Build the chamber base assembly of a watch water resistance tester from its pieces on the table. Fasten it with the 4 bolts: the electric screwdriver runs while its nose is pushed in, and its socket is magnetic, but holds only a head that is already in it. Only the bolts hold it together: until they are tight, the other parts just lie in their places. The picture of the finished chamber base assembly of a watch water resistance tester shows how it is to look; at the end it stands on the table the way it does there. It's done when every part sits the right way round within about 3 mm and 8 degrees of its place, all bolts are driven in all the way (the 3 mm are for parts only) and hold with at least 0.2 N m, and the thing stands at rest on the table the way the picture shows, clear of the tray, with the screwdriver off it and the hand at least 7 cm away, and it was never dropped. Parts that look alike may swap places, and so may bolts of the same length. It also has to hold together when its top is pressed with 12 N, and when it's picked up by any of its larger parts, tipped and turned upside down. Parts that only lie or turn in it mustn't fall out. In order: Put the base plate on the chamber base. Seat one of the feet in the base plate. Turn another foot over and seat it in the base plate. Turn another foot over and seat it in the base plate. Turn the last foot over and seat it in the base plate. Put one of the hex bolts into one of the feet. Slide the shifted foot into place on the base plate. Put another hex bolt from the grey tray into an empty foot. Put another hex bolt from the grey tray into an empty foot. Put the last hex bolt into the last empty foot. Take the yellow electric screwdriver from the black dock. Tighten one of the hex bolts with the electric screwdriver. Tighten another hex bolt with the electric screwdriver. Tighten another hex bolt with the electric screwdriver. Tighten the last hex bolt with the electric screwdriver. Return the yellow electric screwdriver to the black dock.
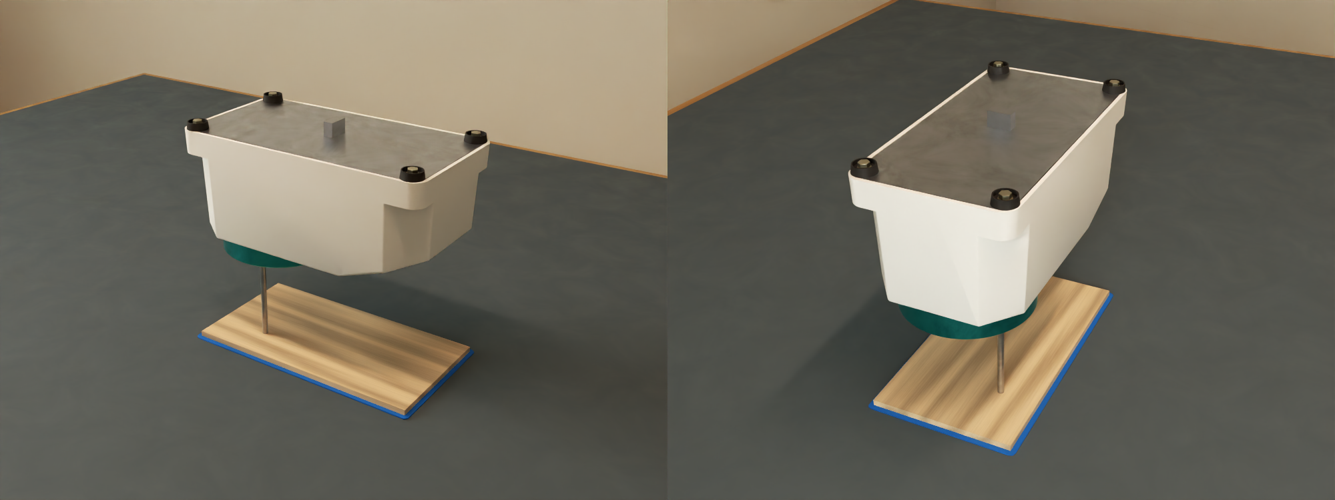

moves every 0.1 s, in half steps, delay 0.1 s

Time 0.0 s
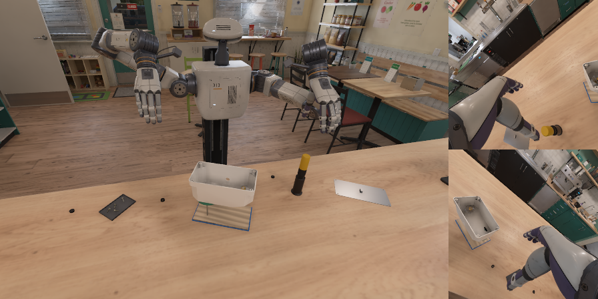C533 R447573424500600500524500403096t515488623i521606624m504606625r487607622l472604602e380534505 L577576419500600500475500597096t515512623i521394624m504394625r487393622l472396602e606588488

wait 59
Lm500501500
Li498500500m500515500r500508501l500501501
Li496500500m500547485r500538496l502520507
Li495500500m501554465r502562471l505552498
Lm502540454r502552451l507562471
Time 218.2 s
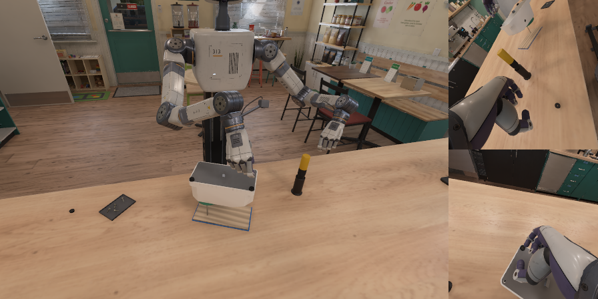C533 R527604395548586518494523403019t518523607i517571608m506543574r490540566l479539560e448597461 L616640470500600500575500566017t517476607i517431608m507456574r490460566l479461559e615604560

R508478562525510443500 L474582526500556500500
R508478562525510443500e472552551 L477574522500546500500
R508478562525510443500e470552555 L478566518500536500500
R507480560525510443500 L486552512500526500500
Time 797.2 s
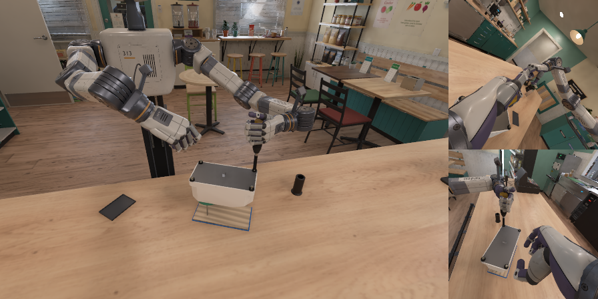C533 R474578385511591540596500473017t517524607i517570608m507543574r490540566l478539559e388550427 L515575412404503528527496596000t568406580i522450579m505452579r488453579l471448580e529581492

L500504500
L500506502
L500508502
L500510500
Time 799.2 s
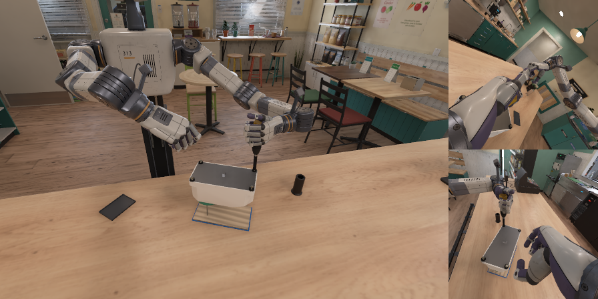C533 R473578385511591540596500473017t517524607i517570608m507543574r490540566l478539559e388550427 L515576412404504528527497596000t568406580i522450579m505452579r488453579l471448580e528582493

hold
L502510500
hold
L502510500
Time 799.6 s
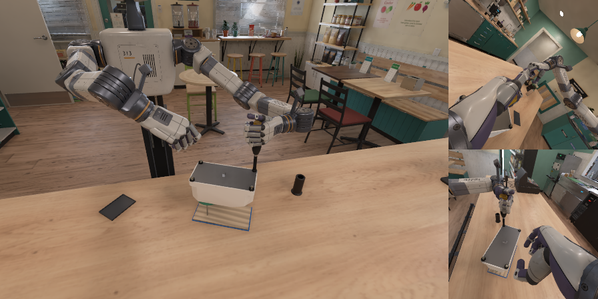C533 R473578385511591540596500473017t517524607i517570608m507543574r490540566l478539559e388550427 L515576412404504528527497596000t568406580i522450579m505452579r488453579l471448580e528582493

hold
L502510498
L502512498
hold
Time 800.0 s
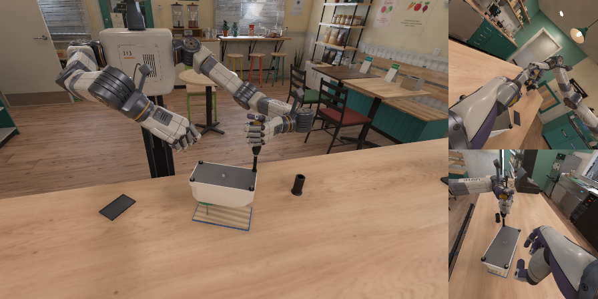C533 R473578385511591540596500473017t517524607i517570608m507543574r490540566l478539559e388550427 L515577412404504527527497596000t568406580i522450579m505452579r488453579l471448580e528582493

L502510500
hold
hold
L502512498
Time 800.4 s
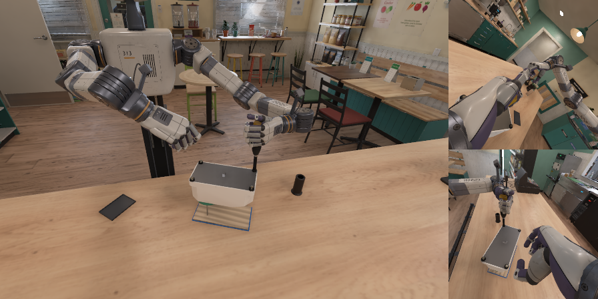C533 R473578385511591540596500473017t517524607i517570608m507543574r490540566l478539559e388550427 L515577412404504528527497596000t568406580i522450579m505452579r488453579l471448580e528582493

hold
hold
hold
hold
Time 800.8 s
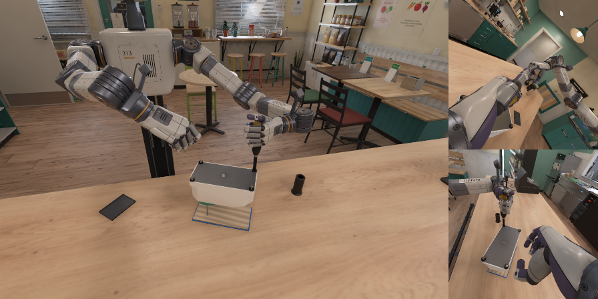C533 R473578385511591540596500473017t517524607i517570608m507543574r490540566l478539559e388550427 L515577412404504528527497596000t568406580i522450579m505452579r488453579l471448580e528582493

hold
hold
Li500501497m500501497
hold
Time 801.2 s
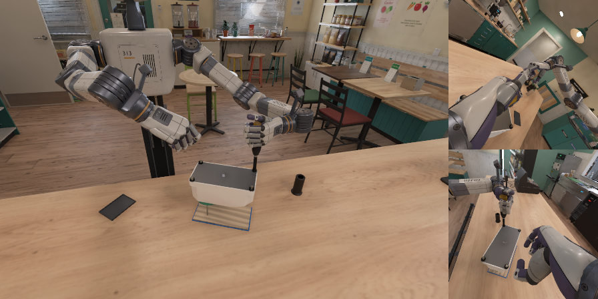C533 R473578385511591540596500473017t517524607i517570608m507543574r490540566l478539559e388550427 L515577412404504527527497596000t568406580i522450579m505452579r488453579l471448580e528582493

hold
hold
L502510500m500500496
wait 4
Le431556450
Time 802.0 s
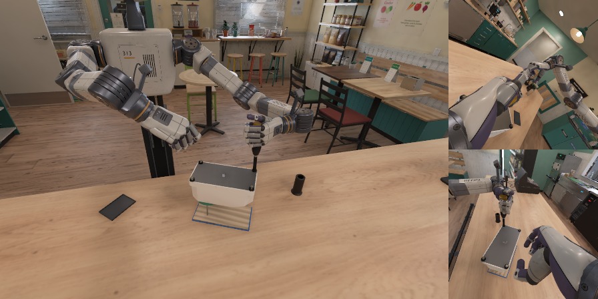C533 R473578385511591540596500473017t517524607i517570608m507543574r490540566l478539559e388550427 L515577412404504528528497596000t568406580i522450579m505452579r488453579l471448580e528582493

hold
L504512497
L504506497
L502502500
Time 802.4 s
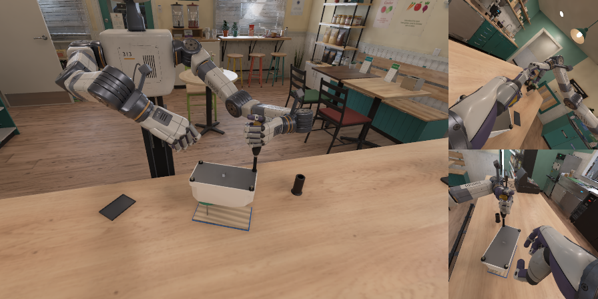C533 R473578385512591540596500473017t517524607i517570608m507543574r490540566l478539559e389550427 L515577412404504527527497596000t568406580i522450579m505452579r488453579l471448580e520589486

L504500501
L504496499
L502494498
L502490500l500501499
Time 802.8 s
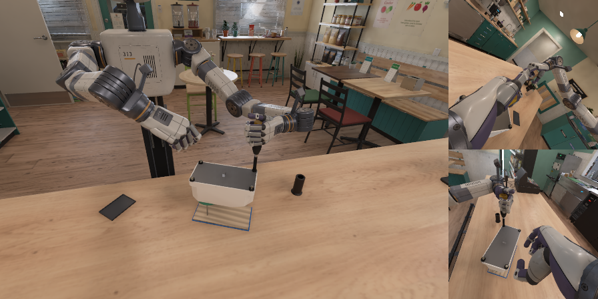C533 R474578385511591540596500473017t517524607i517570608m507543574r490540566l478539559e389550427 L515576412404503528528497596000t568406580i522450579m505452579r488453579l471448580e520588486

L502486502
L500480502
L498480502
L498484500
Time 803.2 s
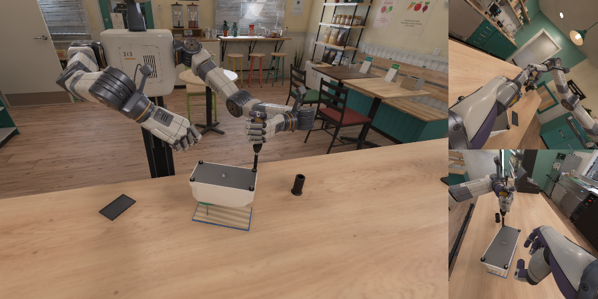C533 R474578385511591540596500473017t517524607i517570608m507543574r490540566l478539559e389550427 L515573412404502528528496596000t567406580i522450579m505452579r488453579l471448579e520588486

L500488500r500501498l500501499
L500492500
L500496500
Lr500501497
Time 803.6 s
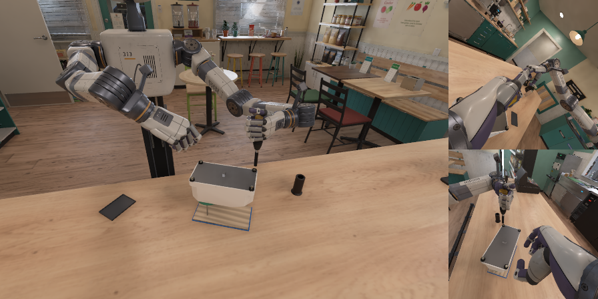C533 R474579385511591540596500473017t517524607i517570608m507543574r490540566l478539559e389550427 L515571412404502528527496596000t567406580i522450579m505452579r488454579l471449579e520587486

hold
hold
hold
Lm500500497
hold
hold
Ll500501499
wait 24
L498494500
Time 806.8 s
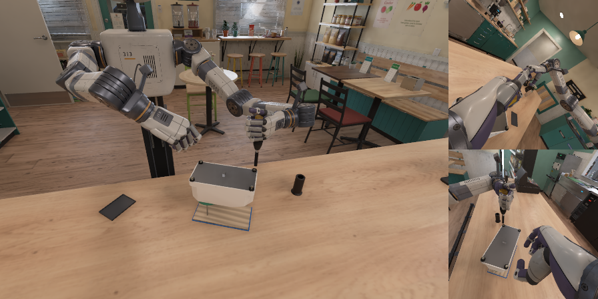C533 R474579385511591540596500473017t517524607i517570608m507543574r490540566l478539559e389550427 L515571412404502528527496596000t567406580i522450579m505453579r488454578l471449579e520587486

L494490501500496500500
L484482501500492500500
L470478501500486498500
L452474502500476498500
